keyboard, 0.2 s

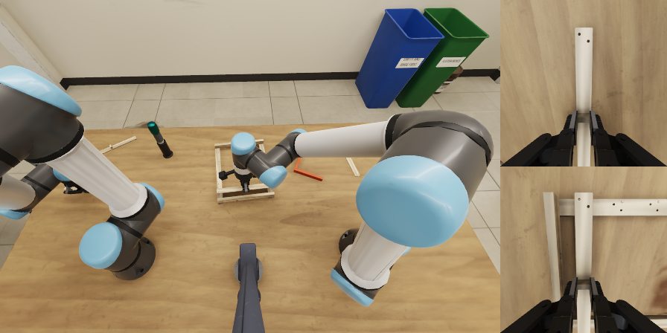R -22 795 411, 0 100 0, -13 0 99, 17. L -698 817 413, 1 100 0, -12 0 -99, 17. Camera 850, 0 85 53, 100 0 0

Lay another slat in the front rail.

R> d1 f3 s2 x17 L> x17
